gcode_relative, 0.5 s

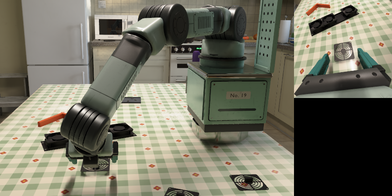R 423 276 52, 0 -76 -65, -100 0 0, 89. Camera 362 1009 400, -10 -96 -25, -100 10 1

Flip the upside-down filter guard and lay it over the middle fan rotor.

G91 G1 X0.7 Y-4.0 Z-23.2 A0.0 B0.0 C0.0 S94.0
